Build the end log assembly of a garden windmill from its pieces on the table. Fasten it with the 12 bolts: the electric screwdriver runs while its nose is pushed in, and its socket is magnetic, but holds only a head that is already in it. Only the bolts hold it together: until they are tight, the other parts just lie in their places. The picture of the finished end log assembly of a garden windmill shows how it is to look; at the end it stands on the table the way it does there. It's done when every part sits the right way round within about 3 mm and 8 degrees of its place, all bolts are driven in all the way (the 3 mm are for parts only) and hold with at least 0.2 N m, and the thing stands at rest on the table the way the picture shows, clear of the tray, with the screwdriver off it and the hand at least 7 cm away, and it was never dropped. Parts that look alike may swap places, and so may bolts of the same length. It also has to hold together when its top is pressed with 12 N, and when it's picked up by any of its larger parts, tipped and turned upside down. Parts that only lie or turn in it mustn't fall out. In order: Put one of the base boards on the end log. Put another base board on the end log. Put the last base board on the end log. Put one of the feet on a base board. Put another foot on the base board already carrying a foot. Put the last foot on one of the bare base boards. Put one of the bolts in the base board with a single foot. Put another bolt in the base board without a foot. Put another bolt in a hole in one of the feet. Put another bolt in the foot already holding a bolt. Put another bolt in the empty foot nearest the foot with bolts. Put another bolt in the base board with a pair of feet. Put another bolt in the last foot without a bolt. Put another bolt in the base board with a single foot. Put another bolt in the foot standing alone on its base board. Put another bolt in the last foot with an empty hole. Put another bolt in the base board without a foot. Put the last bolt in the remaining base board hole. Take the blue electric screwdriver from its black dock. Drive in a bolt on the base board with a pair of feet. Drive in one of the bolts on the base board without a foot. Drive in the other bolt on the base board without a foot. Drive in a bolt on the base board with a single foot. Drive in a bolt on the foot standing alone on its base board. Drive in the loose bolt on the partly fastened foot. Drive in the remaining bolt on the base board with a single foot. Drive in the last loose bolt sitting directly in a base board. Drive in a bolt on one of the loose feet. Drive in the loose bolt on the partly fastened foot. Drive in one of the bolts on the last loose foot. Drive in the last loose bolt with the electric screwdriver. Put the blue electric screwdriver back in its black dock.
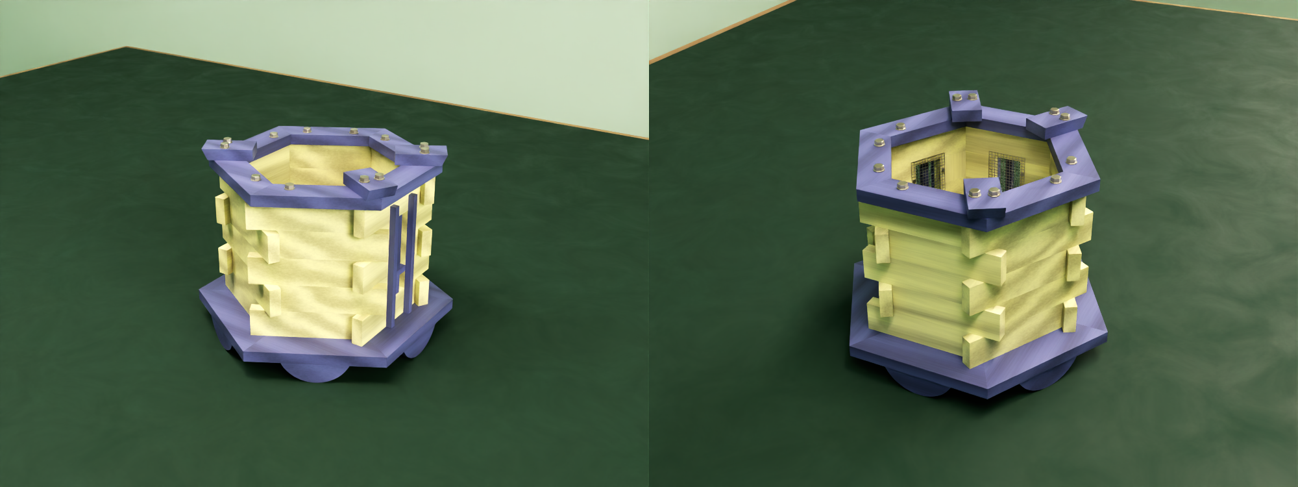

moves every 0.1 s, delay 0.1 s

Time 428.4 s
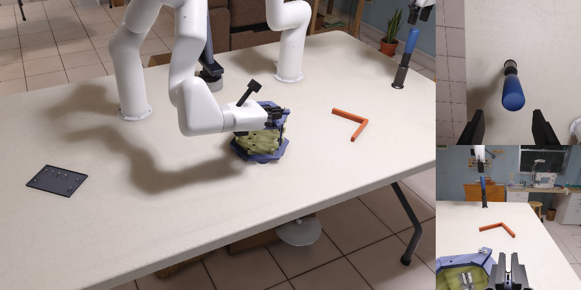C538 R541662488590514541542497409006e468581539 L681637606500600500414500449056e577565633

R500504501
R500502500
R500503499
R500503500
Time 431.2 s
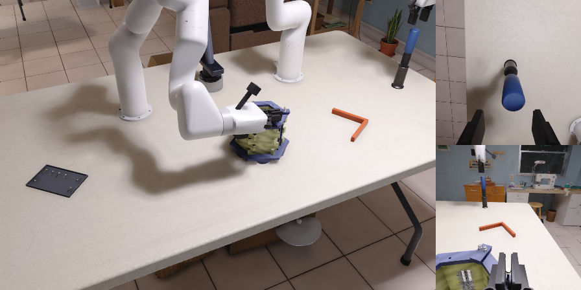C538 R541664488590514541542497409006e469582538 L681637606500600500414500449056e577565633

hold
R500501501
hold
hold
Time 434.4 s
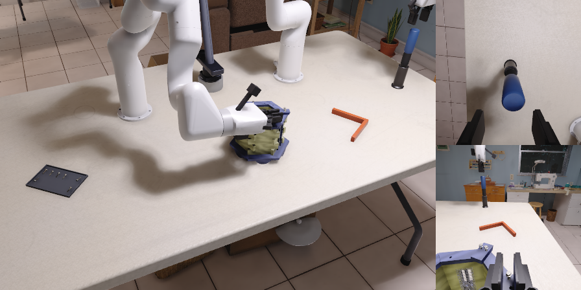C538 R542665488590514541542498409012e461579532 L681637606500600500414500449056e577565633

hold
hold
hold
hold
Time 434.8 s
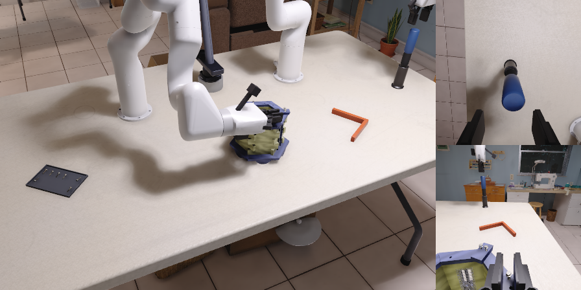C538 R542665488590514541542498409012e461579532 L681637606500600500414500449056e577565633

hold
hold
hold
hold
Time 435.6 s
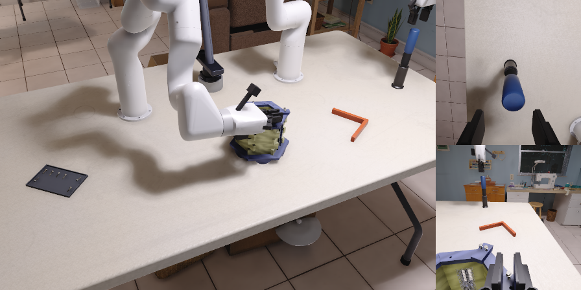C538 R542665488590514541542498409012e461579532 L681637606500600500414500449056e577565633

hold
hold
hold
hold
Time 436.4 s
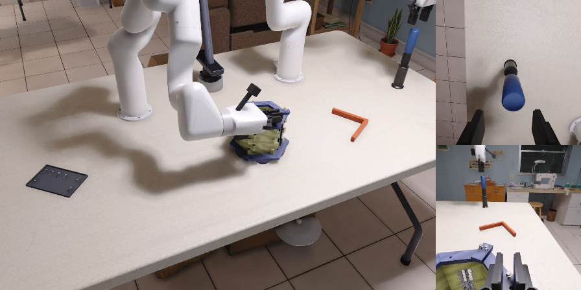C538 R542665488590514541542498409012e461579532 L681637606500600500414500449056e577565633

hold
hold
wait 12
R500495500
R499484500
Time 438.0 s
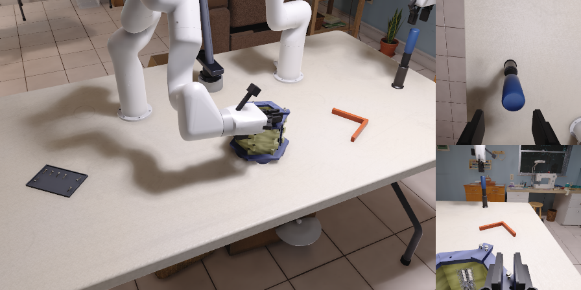C538 R542665488590514541542498409012e461579532 L681637606500600500414500449056e577565633

R493475503498499502500
R480476509495498506500
R468479516492496510500
R459483520490495514500
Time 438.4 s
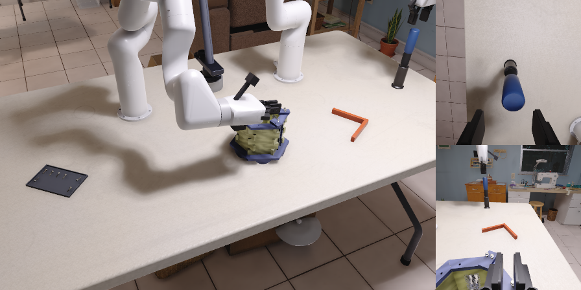C538 R538657490589518542543496410012e453573536 L681637606500600500414500449056e577565632

R455483524489494515500
R452484525488494516500
R451483523487494516500
R451483520487493516500
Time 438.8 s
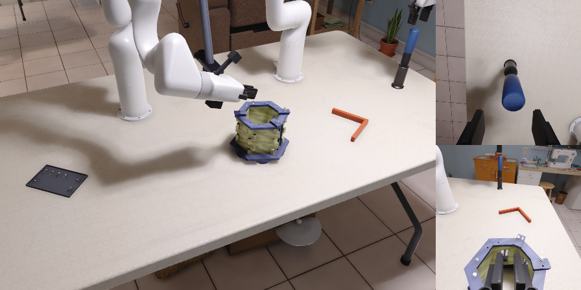C538 R520650499580540544550493414012e420564544 L681637606500600500414500449056e578565632

R450485516487493516500
R449488514488493517500
R449493510488493518500
R448497504489492518500
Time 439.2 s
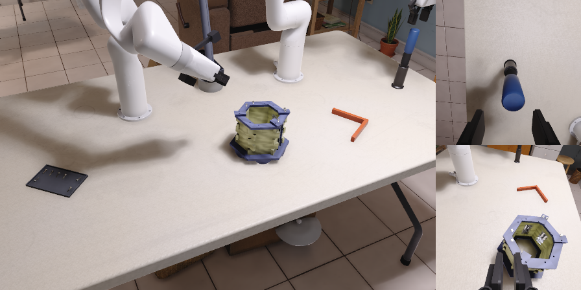C538 R499644506566564540559489420012e392570557 L681637606500600500414500449056e578565632

R446498499490492517500
R445499495491492517500
R444501493491491517503
R443501491491491517500
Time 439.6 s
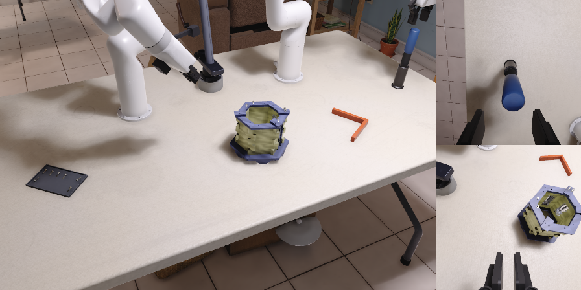C538 R478643506546582534569492428012e385575569 L681637606500600500414500449056e577565632

R443501490491491516500
R443501491492492515495
R443500491494492512500
R442499492495493509500
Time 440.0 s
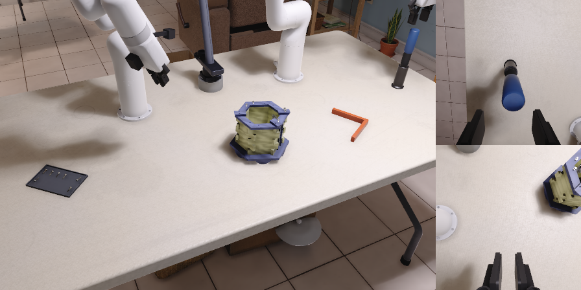C538 R455644502525593527578498437015e384579577 L681637606500600500414500449056e577565633

R443500491497493506505
R446502490498494503500
R448507488499494502500
R452513485499494502500
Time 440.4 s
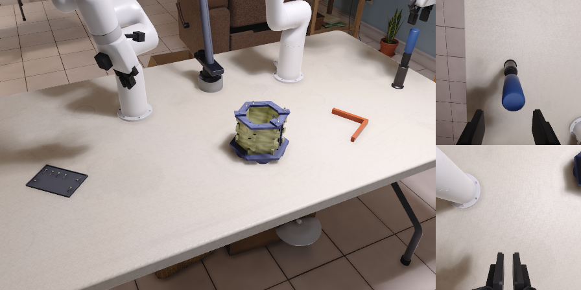C538 R432644498515596523583500445010e382582582 L681637606500600500414500449056e577565632

R457520481499494502500
R461527478499494501500
R466533477499494501500
R469536475499495501500
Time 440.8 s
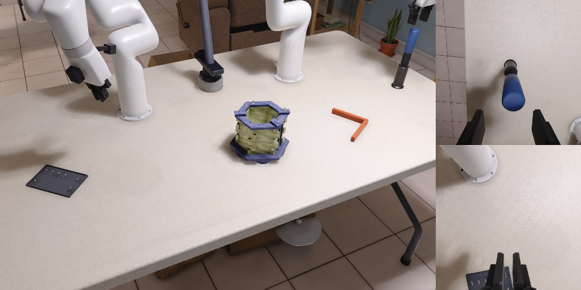C538 R414652491513597523588500452010e382581580 L681637606500600500414500449056e577565632

R470538472498495501500
R471539472498494501500
R472538473498494501500
R471540473498494501500e506491461
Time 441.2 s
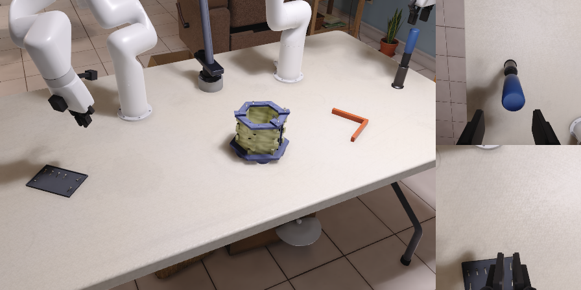C538 R402667480511597523591499459010e384576568 L681637606500600500414500449056e577565632

R471539473498494502500
R471538474498495502500e494503461
R475531475497495501500
R479525481
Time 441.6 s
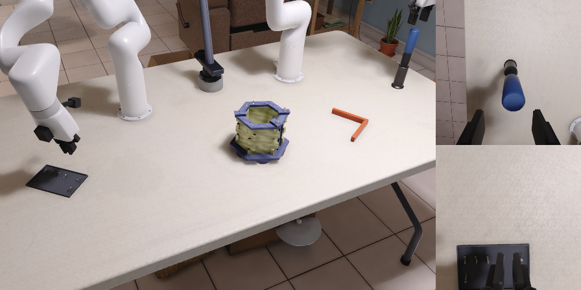C538 R391683469508597522594500467010e385574550 L681637606500600500414500449056e578565632

R487516486498497501500
hold
R497501497
hold
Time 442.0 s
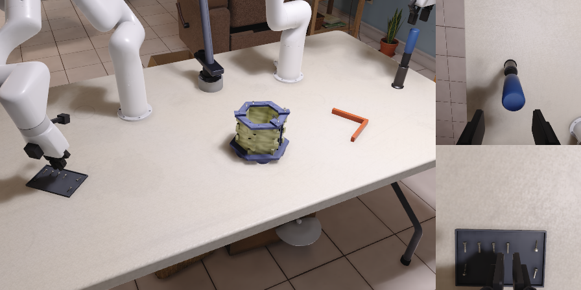C538 R384691463507597521596499471010e379578544 L681637606500600500414500449056e578565632

R500500500
hold
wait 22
R501502502
R502508507
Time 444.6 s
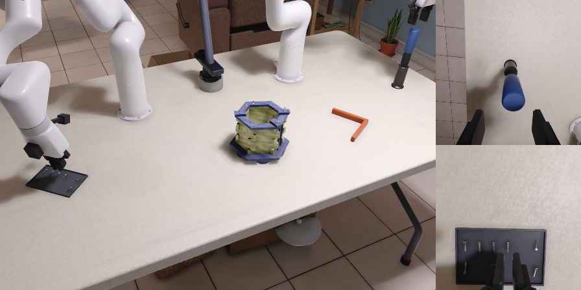C538 R384690463507598521596500471010e379578544 L681637606500600500414500449056e577565633

R503513511
R503514511
R504513509500499500500e501499500
R502513506
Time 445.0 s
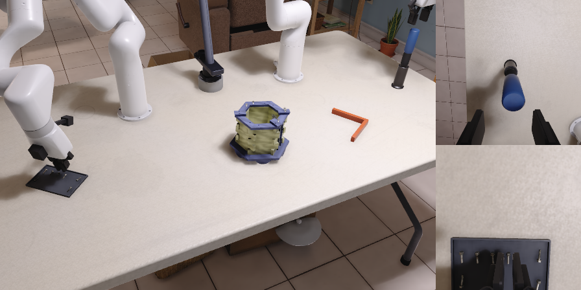C538 R385695466507598521596500471010e379578545 L681637606500600500414500449056e577565633

R501510502
hold
hold
R500500500
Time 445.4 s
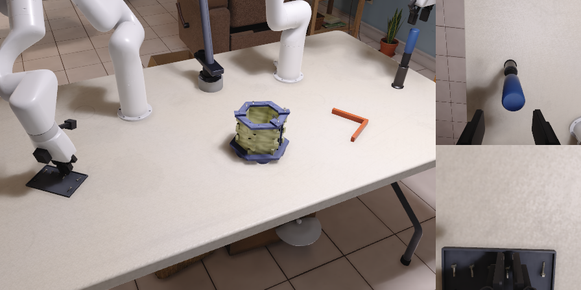C538 R386699468507598521596500471010e378579543 L681637606500600500414500449056e577565633

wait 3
R499502500
R499503500
R499503501
R500502500
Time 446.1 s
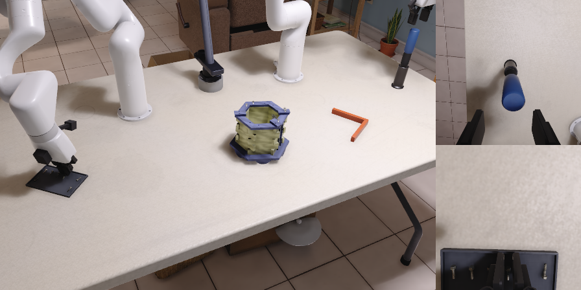C538 R386700468507598521596500471010e378579543 L681637606500600500414500449056e577565633

R500503500
R500504499
R499503500
R500503501
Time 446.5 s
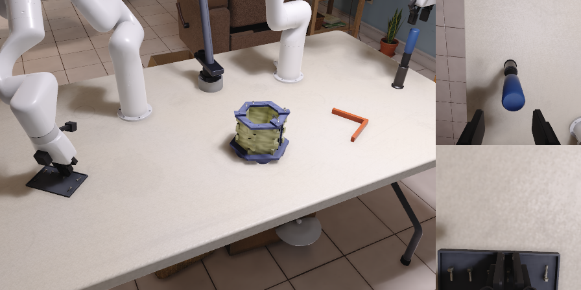C538 R386701468506598521596500471010e377580543 L681637606500600500414500449056e577565633

R500500500
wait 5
R500500500500500500495
R500500500500500500495
R500500501500500500490
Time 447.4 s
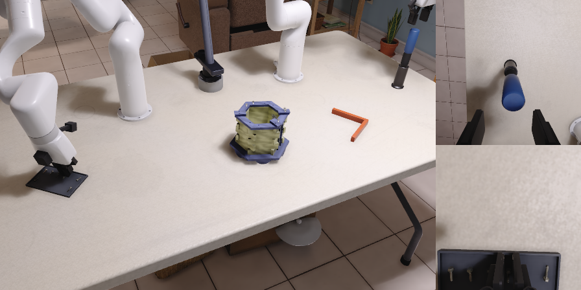C538 R386701468506598521596500471010e377580543 L681637606500600500414500449056e577565633

hold
hold
hold
hold
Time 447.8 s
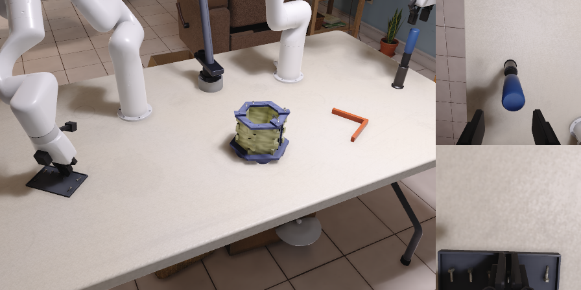C538 R386701468506598521596500471006e377580543 L681637606500600500414500449056e577565633

hold
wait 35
R500497500
R501486500
R503475502500501499500
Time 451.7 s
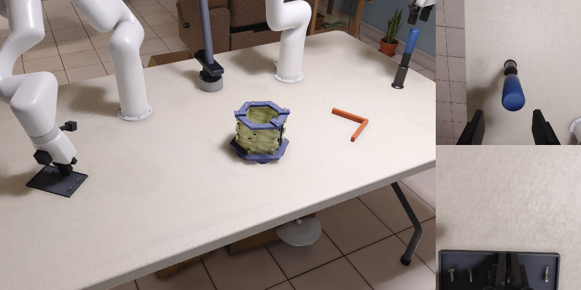C538 R386700468506598521596500471006e377580543 L681637606500600500414500449056e577565633

R511470509502503497500
R519471519505505494500
R526468525507506491500
R529467530508507489500
